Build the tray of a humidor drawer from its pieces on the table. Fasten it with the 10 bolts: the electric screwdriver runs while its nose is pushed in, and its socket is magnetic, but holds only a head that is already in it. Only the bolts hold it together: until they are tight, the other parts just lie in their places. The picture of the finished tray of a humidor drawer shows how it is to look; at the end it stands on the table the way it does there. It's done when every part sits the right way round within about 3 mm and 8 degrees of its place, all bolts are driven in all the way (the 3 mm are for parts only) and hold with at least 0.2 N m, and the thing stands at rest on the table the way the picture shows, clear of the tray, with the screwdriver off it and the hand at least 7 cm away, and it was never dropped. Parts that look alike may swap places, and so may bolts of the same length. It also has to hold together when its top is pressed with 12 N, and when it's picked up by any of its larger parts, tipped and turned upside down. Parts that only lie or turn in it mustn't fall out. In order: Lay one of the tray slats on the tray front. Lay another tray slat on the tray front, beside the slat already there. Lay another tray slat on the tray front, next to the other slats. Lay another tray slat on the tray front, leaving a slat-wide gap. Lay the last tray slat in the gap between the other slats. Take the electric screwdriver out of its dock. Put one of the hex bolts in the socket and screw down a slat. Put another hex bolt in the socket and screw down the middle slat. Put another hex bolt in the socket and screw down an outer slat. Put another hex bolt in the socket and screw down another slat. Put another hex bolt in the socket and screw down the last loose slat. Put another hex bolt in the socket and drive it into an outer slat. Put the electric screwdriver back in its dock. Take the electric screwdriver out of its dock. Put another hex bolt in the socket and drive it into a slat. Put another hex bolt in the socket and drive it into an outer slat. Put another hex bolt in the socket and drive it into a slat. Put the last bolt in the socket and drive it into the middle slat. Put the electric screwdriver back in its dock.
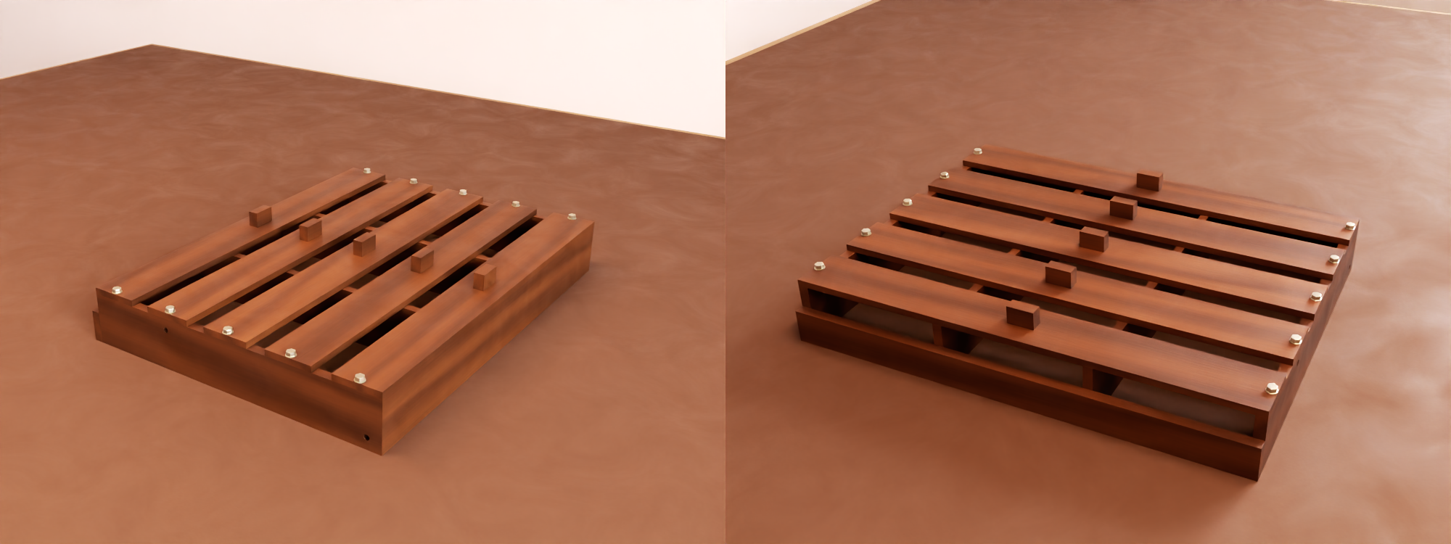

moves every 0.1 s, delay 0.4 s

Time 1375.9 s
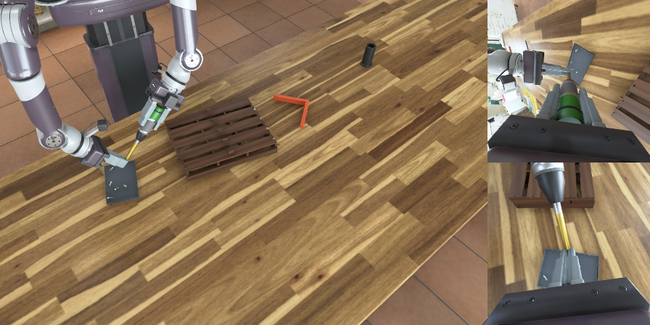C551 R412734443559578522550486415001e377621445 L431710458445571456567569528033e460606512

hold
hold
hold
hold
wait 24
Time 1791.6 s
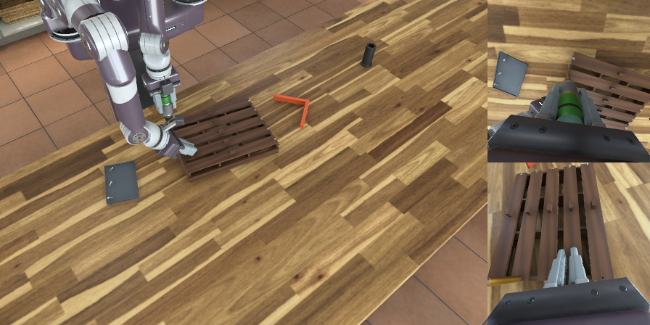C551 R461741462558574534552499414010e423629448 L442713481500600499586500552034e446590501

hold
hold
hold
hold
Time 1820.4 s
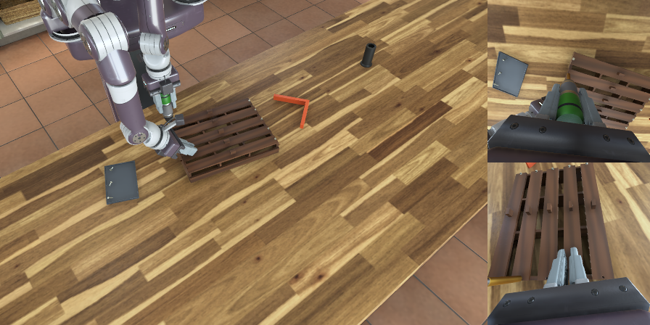C551 R462741462558574534551499414010e423629448 L442713481500600500586500552034e446590501

hold
hold
hold
hold
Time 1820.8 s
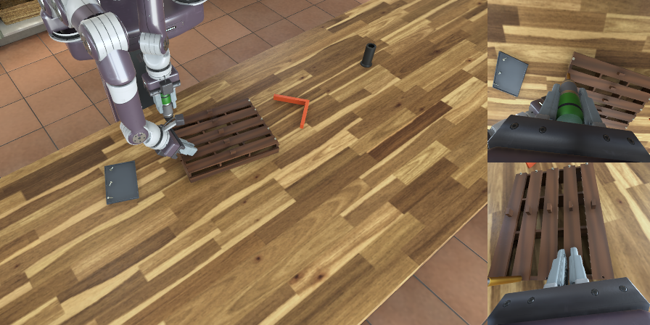C551 R462741462558574534551499414010e423629448 L442713481500600500586500552034e446590501

hold
hold
hold
hold
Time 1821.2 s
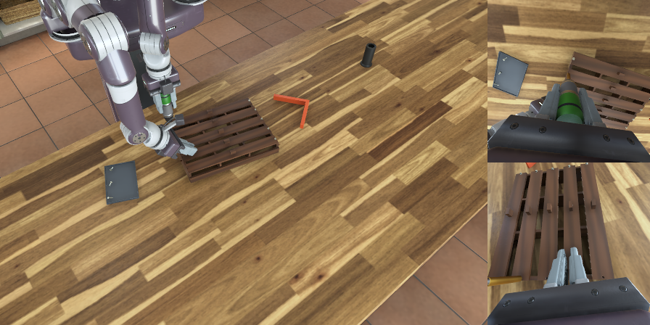C551 R462741462558574534551499414010e423629448 L442713481500600499586500552034e446589501

hold
hold
hold
hold
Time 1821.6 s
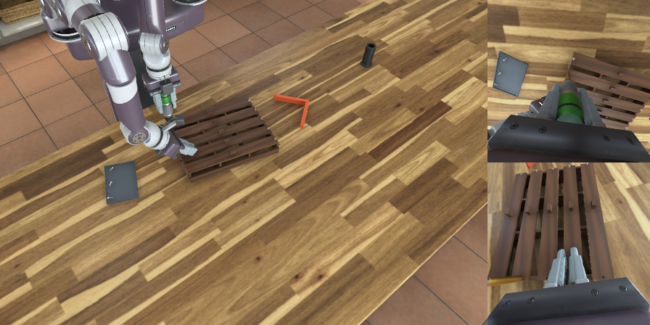C551 R462741462558574534551499414010e423629448 L442713481500600500586500552034e446590501

hold
hold
hold
hold
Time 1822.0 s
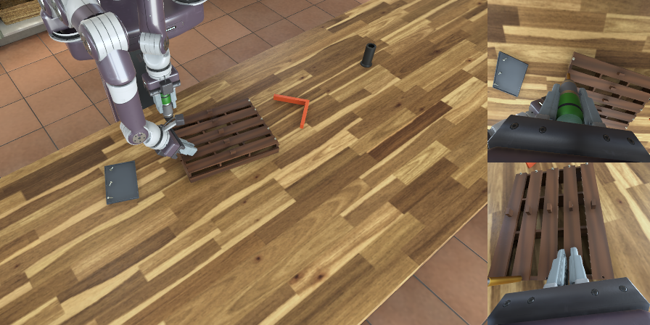C551 R462741462558574534551499414010e423629448 L442713481500600499586500552034e446589501

hold
hold
hold
hold
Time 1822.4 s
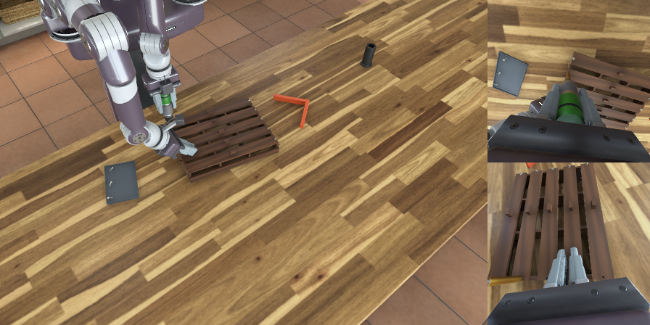C551 R462741462558574534551499414010e423629448 L442713480501600500586500552034e446589501

L499501501
L499498502
L500496501
L500496501
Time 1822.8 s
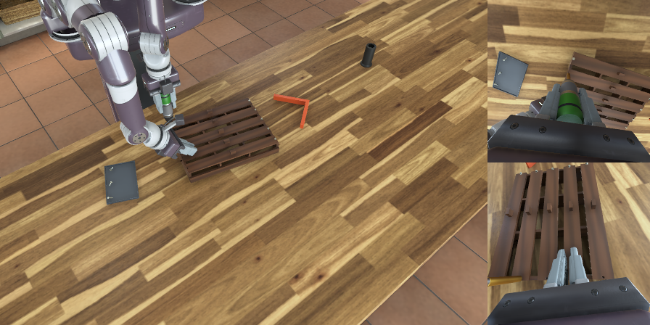C551 R462741462558574534551499414010e423629448 L442713481501600500586500552033e446589501

hold
hold
R500502502500500501500
hold
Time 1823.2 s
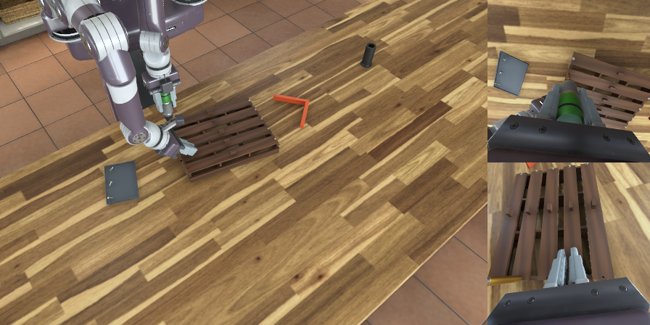C551 R462741462558574534552499414010e423629448 L443712481500600499586500552033e446589502

hold
hold
hold
hold
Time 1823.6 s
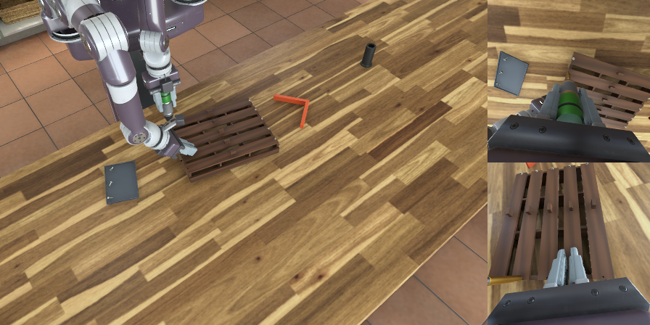C551 R462741462558574534551499414010e423629448 L443712481500600499586500552033e446588502

hold
hold
hold
hold
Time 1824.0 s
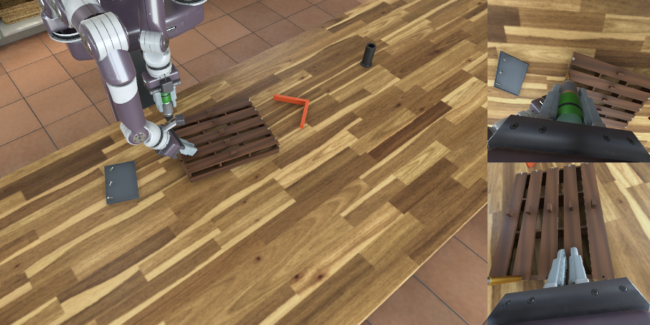C551 R462741462558574534551500414010e423629448 L443712481500600500586500552033e446588502

hold
hold
hold
hold
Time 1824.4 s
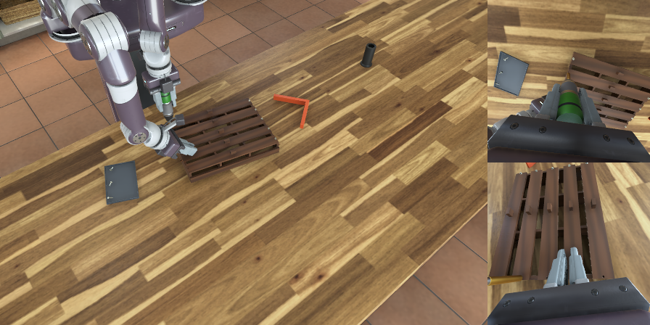C551 R462741462558574534551500414010e423629448 L443712481500600500586500552033e446588502

hold
hold
hold
hold
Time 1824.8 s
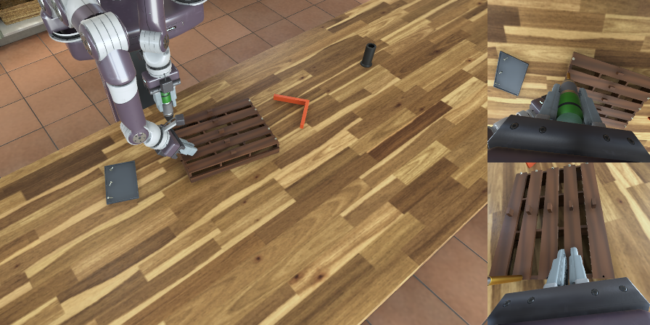C551 R462741462558574534551500414010e423629448 L443712481501600500586500552033e446588502

hold
hold
hold
hold
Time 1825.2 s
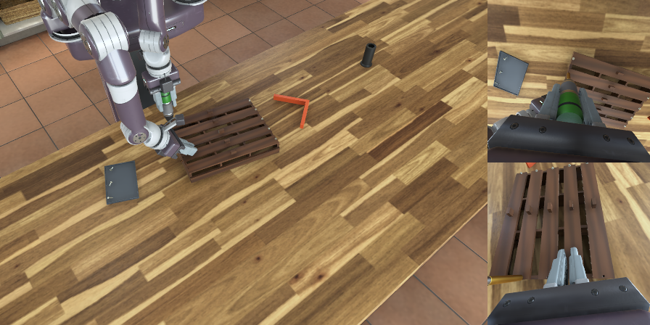C551 R462741462558574534551500414010e423629448 L443712481501600499586500552033e446588502

hold
hold
hold
hold
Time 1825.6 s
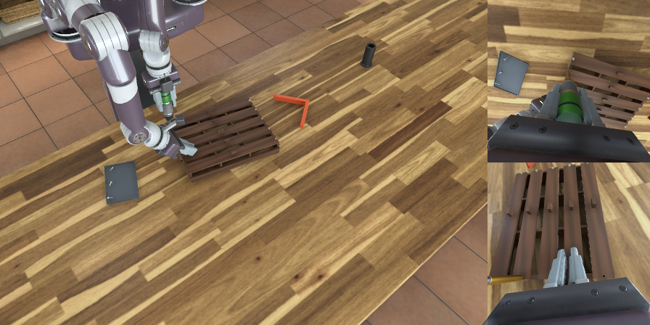C551 R462741462558574534551500414010e423629448 L443712481501600500586500552033e446588502

hold
hold
hold
hold
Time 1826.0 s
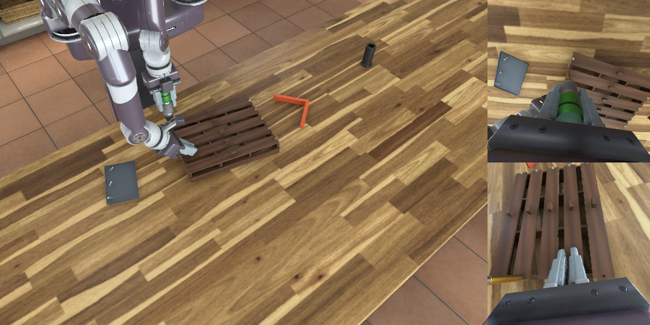C551 R462741462558574534551500414010e423629448 L443712481501600500586500552033e446588502

hold
hold
hold
hold
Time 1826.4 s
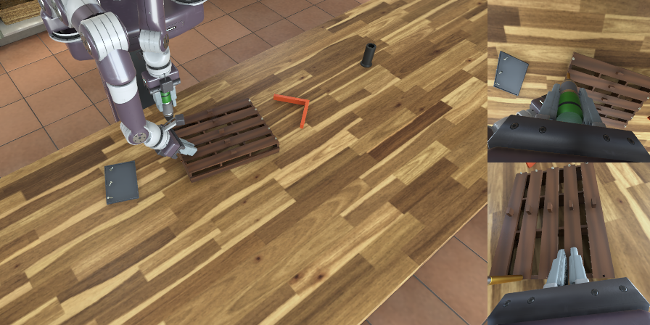C551 R462741462558574534551500414010e423629448 L443712481500600500586500552033e446588502

hold
hold
hold
hold
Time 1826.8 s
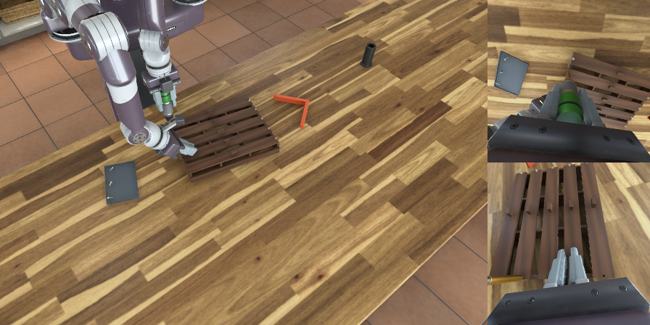C551 R461741462558574534551500414010e423629448 L443712481501600500586500552033e446588502

hold
hold
hold
hold
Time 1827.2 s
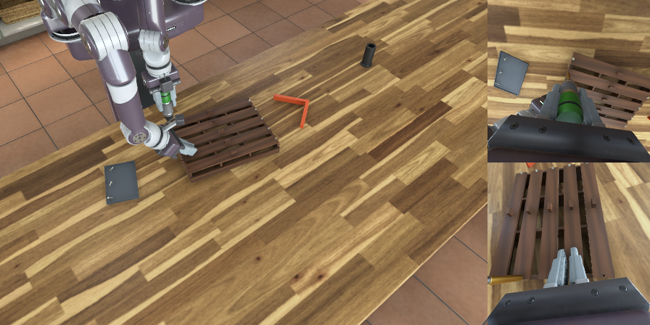C551 R461741462558574534551500414010e423629448 L443711481501600500586500552033e446588502

hold
hold
hold
hold
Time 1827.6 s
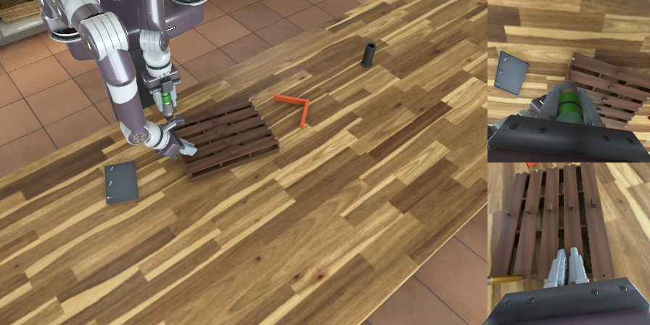C551 R461741462558574534551500414010e423629448 L443711481501600500586500552033e446588502

L499500501
hold
hold
hold
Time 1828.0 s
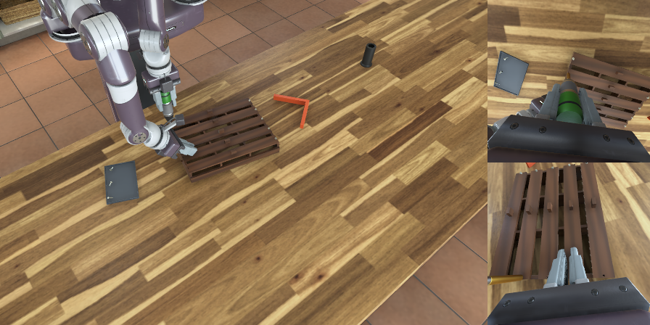C551 R461741462558574534551500414010e423629448 L443711481501600500586500552033e446588502

hold
hold
hold
hold
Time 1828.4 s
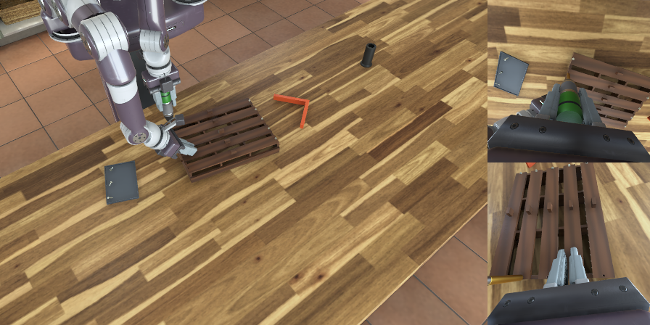C551 R461741462558574534551500414010e423629448 L443711481500600500586500552033e447588503

hold
hold
hold
hold
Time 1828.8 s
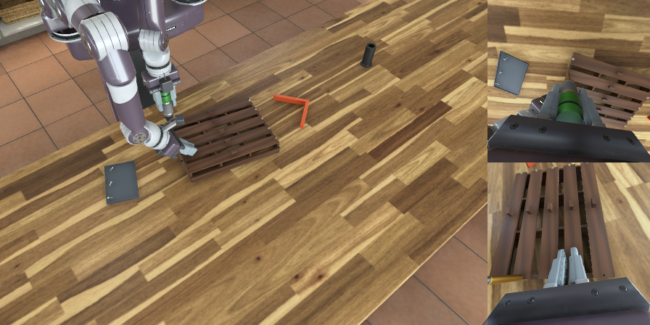C551 R461741462558574534551499414010e423629448 L443711481501600500586499552034e446588503

hold
hold
hold
hold
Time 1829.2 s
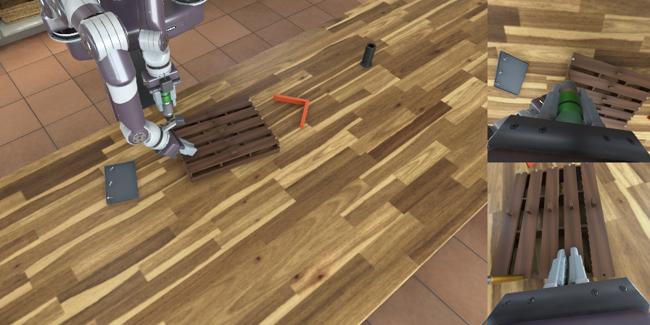C551 R461741462558574534551500414010e423629448 L443711481501600500586500552034e446588503

hold
hold
hold
hold
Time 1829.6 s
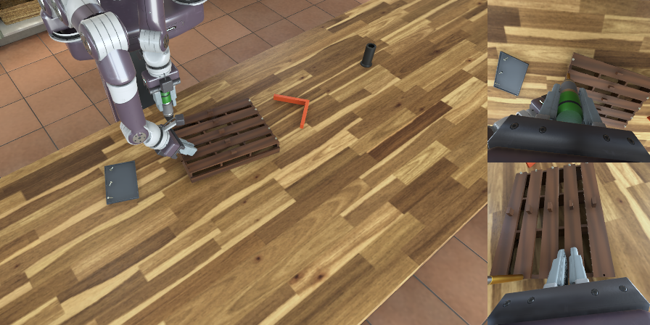C551 R461741462557574534551500414010e423629448 L443711481501600500586499552034e446588503

hold
hold
hold
hold
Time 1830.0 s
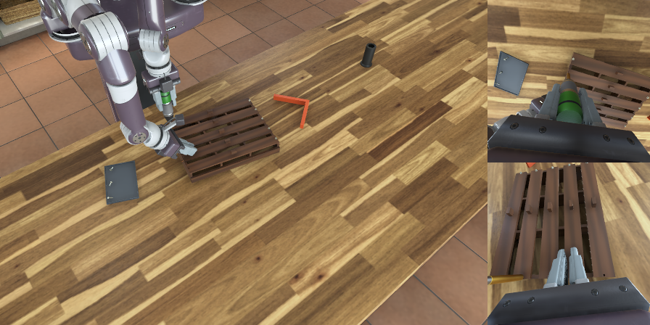C551 R461741462557574534551500414010e423629448 L443711481501600500586500552034e446588503

hold
hold
hold
L499502500
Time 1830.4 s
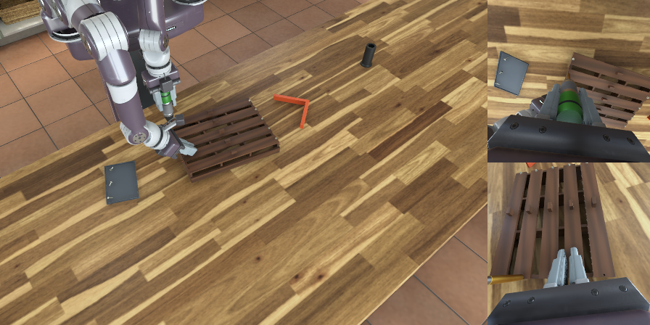C551 R461741462557574534551500414010e423629448 L443711481501600500586500552033e446588503

L499501501
hold
hold
hold
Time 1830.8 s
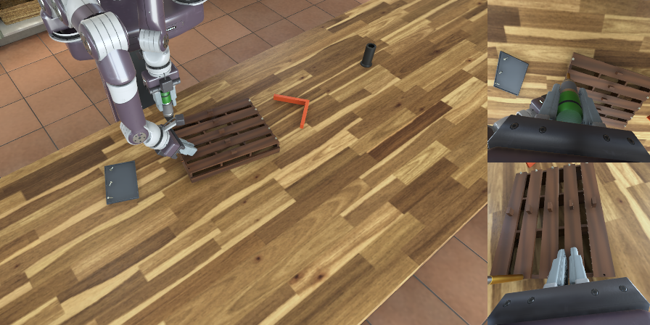C551 R461741462557574534551500414010e423629448 L443711481501600500586499552033e446588503

L499501500
hold
hold
hold
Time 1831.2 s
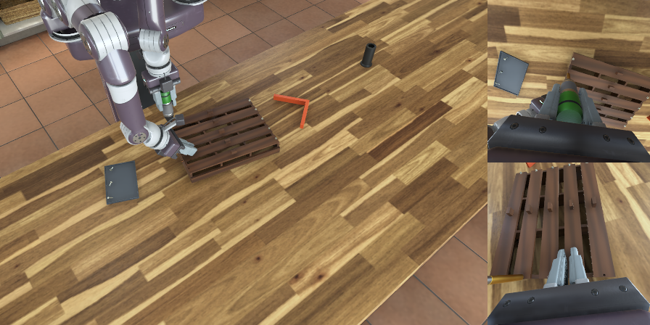C551 R461741462557574534551500414010e423629448 L443711481501600500585500552034e446588503

hold
hold
hold
hold
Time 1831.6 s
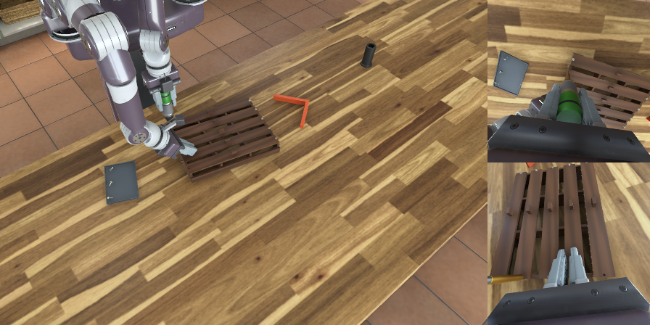C551 R461741462557574534551500414010e423629448 L443711481500600500585499553034e447588502

hold
hold
hold
L499502500
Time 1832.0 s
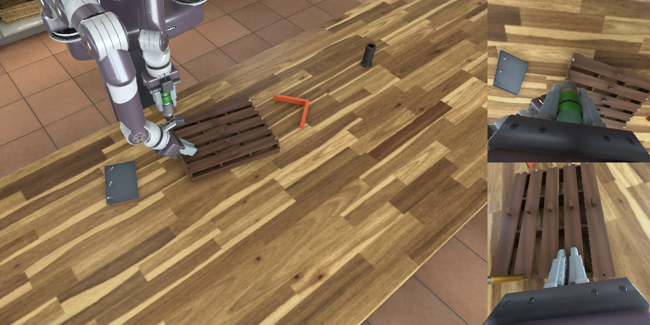C551 R461741462557574534551500414010e423629448 L443711481500600500585499553034e447588502

hold
L499501501
hold
hold
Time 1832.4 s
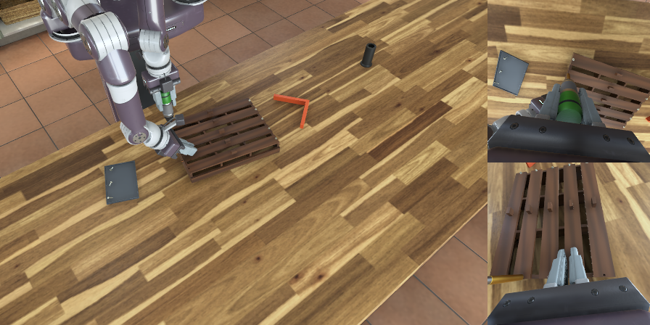C551 R461741462557574534551500414010e423629448 L443711481500600501585499553034e447588502

hold
hold
hold
hold
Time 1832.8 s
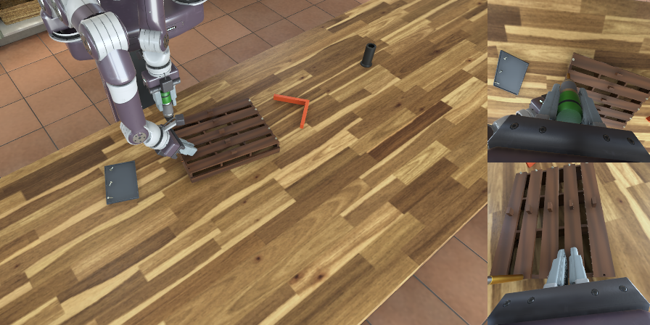C551 R461741462557574534551500414010e423629448 L443711481501600500585500553034e447588503

hold
hold
hold
hold
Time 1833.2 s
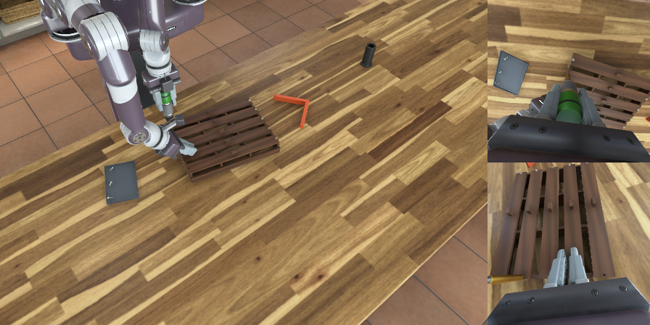C551 R461741462557574534551500414010e423629448 L443711481500600500585500553034e447588503

hold
hold
hold
hold
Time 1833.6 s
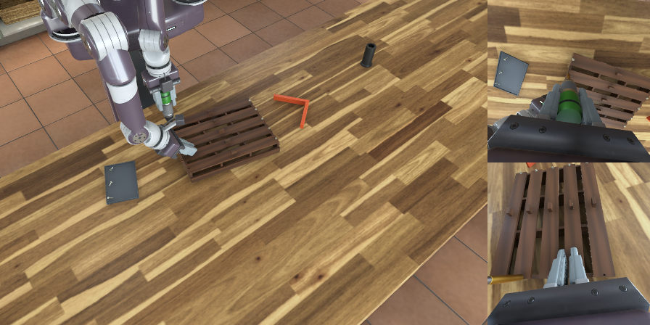C551 R461741462557574534551500414010e423629448 L443711481501600500585499552033e446588503

hold
hold
hold
hold
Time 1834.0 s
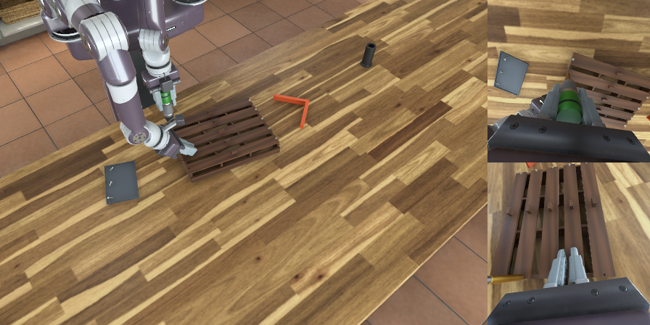C551 R461741462557574534551500414010e423629448 L443711481501600500585499552033e446588503

L499502500
hold
hold
hold
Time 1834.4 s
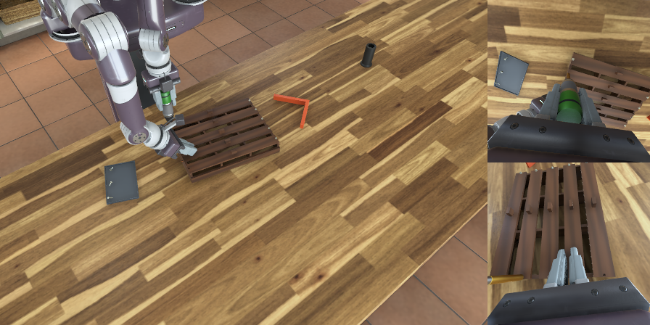C551 R461741462558574534551499414010e423629448 L443711481501600500586500552033e446588503

hold
hold
L499502500
hold
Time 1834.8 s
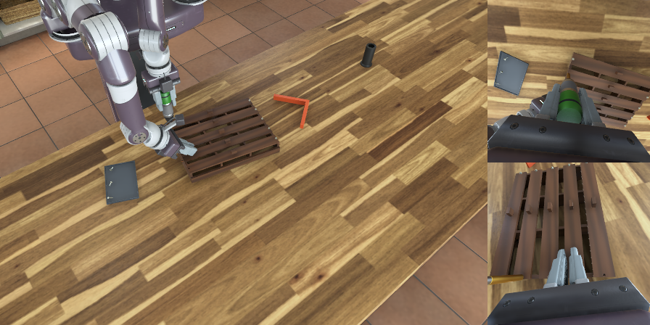C551 R461741462558574534551499414010e423629448 L443711481501600500586499552034e446588503

hold
hold
hold
hold
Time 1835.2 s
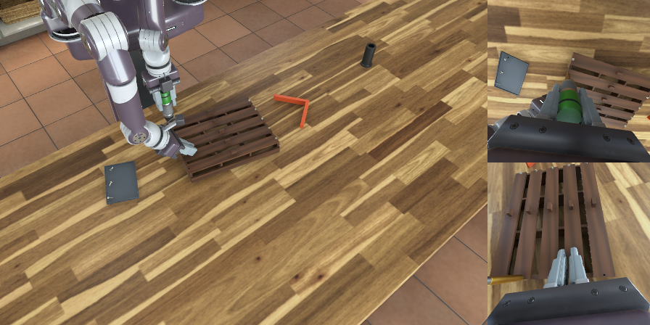C551 R461741462558574534551499414010e423629448 L443711481501600500586499552033e446588503

L499502501
hold
hold
hold
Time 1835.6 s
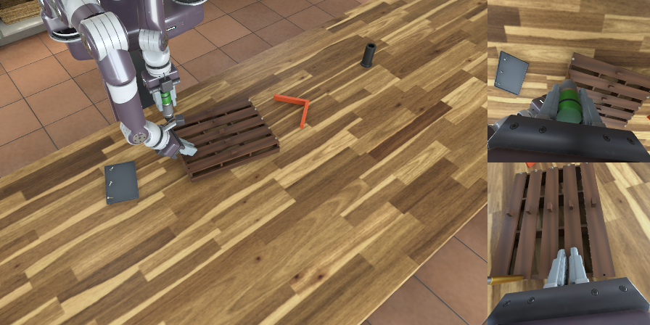C551 R461741462558574534551499414010e423629448 L443711481501600500586499552033e446588503

hold
hold
hold
hold
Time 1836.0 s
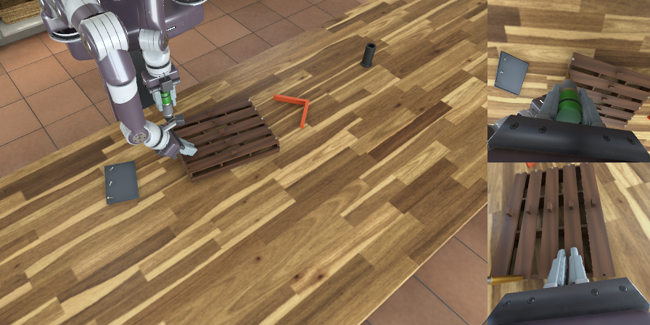C551 R461741462558574534551499414010e423629448 L443711481501600499585500552033e446588503

L499502501
hold
hold
hold
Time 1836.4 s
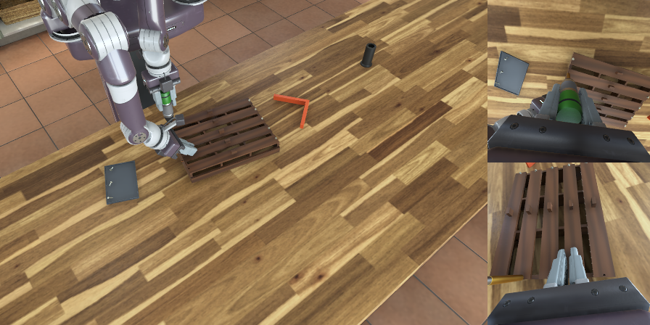C551 R461741462558574534551499414010e423629448 L443711481501600500585500552034e446588503

hold
hold
hold
hold
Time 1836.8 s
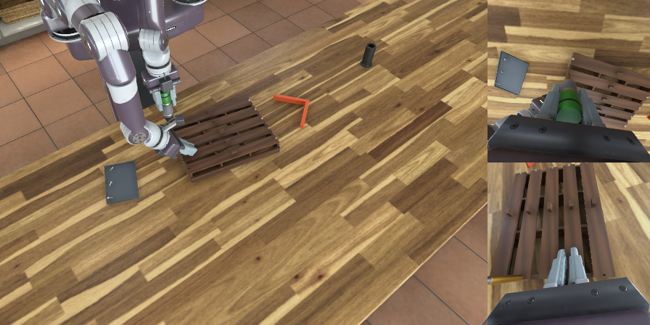C551 R461741462558574534551499414010e423629448 L443711481501600500586500552033e446588503

hold
hold
hold
hold
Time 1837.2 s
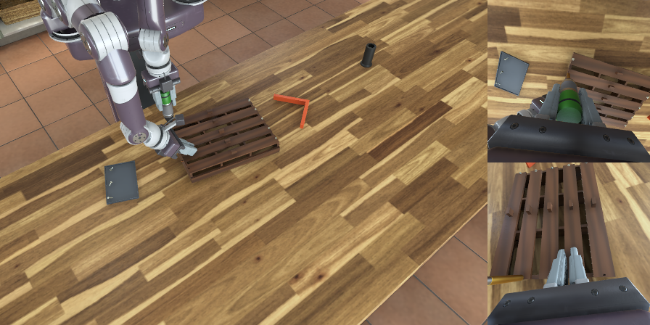C551 R461741462558574534551499414010e423629448 L443711481501600500586500552033e446588503

hold
hold
hold
hold
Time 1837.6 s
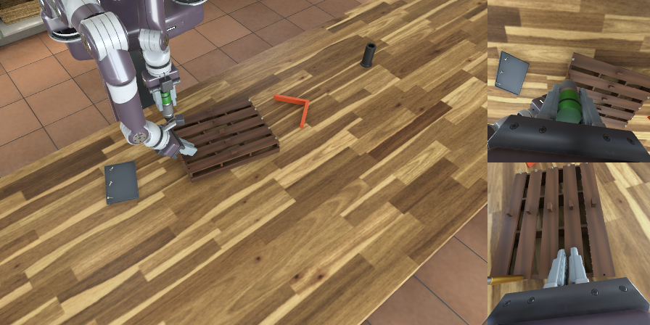C551 R461741462558574534551499414010e423629448 L443711481501600499586500552034e447588503

hold
hold
hold
hold
